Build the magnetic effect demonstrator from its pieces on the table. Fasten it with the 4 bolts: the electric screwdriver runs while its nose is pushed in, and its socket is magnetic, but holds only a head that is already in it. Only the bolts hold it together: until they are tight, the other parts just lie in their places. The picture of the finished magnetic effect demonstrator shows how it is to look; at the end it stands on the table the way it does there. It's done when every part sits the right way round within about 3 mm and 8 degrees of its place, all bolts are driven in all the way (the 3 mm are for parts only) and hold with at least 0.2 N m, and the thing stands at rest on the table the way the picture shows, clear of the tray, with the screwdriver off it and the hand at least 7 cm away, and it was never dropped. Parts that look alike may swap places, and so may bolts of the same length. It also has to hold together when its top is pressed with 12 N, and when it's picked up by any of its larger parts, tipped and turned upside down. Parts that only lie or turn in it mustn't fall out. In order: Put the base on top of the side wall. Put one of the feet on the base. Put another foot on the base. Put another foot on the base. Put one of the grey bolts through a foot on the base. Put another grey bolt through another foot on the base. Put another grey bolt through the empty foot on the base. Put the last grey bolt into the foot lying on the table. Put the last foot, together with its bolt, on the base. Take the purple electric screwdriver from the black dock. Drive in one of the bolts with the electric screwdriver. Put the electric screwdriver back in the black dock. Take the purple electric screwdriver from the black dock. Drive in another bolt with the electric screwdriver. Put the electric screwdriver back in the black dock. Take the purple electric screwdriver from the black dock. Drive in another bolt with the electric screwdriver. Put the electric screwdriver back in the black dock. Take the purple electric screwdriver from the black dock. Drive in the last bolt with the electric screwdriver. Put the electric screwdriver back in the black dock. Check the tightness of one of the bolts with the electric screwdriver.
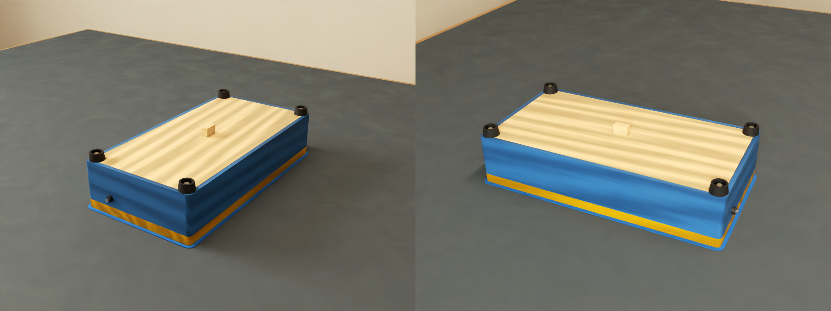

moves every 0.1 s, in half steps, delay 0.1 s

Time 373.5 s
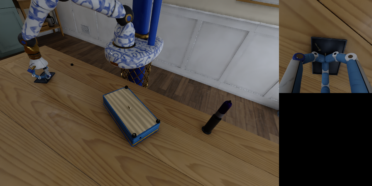C543 R361644425500600500410500544001t500491631i507504630m492504630e417523433

R513454493500504500500i491497493
R531438489500508500500
R548426481500512500500t500505497
R559420474500514498500m509496493
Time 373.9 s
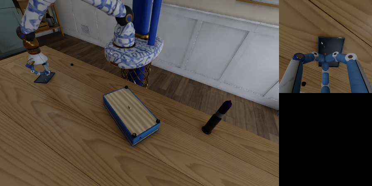C543 R367632423499600500412499548001t500491631i507504631m493504630e424512432

R567424471500516498500
R576436468502516498500
R584452462502516498500
R591468459500518498500
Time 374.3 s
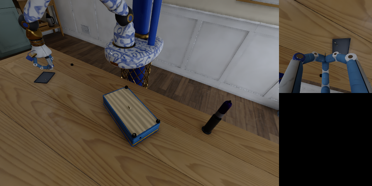C543 R382618416499600500419499558001t500491631i507504631m493504630e439498429

R597484458501518494500
R597496456503520490500
R581500460503520488500
R557498472503518486500
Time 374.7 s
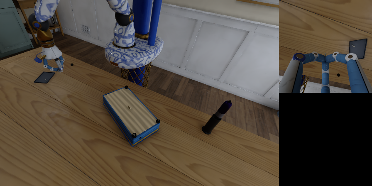C543 R402616407504600501428502569001t500491631i507504631m493504630e451494425

R542498480504516482500
R536500482506516483500
R534502483506516484500
R531502487506514484500
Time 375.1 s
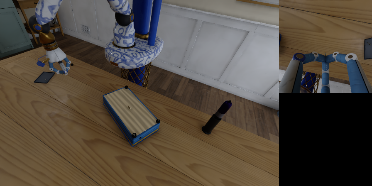C543 R410616403515599503437507578001t500491631i507504631m493504630e452495423

R527502489506514483500
R526500487506514483500i491495492
R524500486506514484500
R523500488508514485500
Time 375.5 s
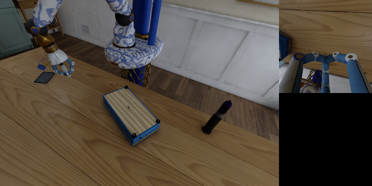C543 R416616400527596506447510584001t500491631i507504631m493504630e451498420

R523502490508514485500
R523502490508514485500
R521500492508514485500
R519500492508514485500
